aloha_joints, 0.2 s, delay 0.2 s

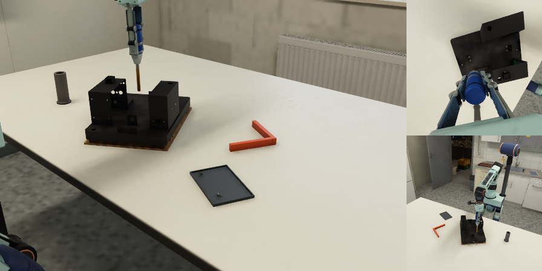R joints -25 36 -28 83 18 65 51, 581 59 218, 0 0 -100, -84 -54 0, 36. Torso joints 327. Base. Camera -203 -953 514, 66 62 -42, 69 -73 0
[-0.433, 0.626, -0.490, 1.456, 0.309, 1.139, 0.890, 0.26, 0.327, 0.000, 0.000, 0.000]

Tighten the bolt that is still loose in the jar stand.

[-0.490, 0.611, -0.480, 1.537, 0.307, 1.071, 0.933, 0.01, 0.327, 0.000, 0.000, 0.000]
